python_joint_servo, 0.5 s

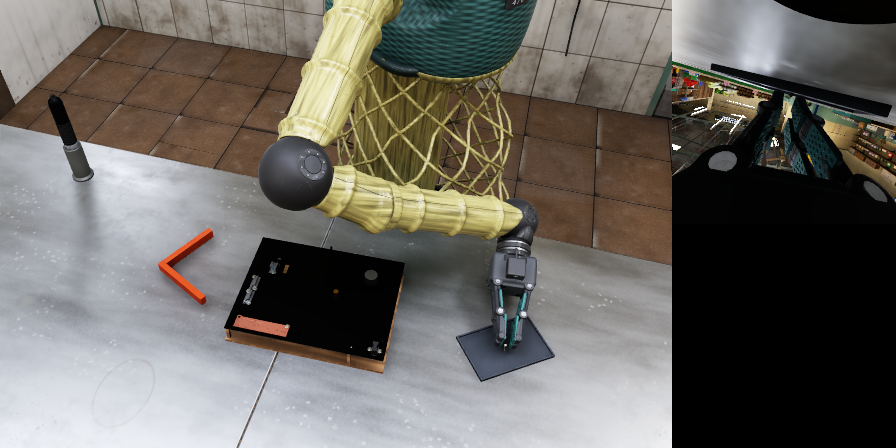R joints 65 53 69 119 -7 108 125, 657 -359 797, 70 -65 -28, 68 73 -1, 14. Torso joints 697. Base. Camera 1038 -957 1762, -58 36 -73, 53 85 0
arm.servo_j([1.140, 0.922, 1.207, 2.078, -0.116, 1.891, 2.174])
arm.gripper.move(0.014)
torso.move(0.697)
base.move(0.000, 0.000, 0.000)

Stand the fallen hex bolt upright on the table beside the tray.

arm.servo_j([1.134, 0.917, 1.205, 2.070, -0.119, 1.888, 2.180])
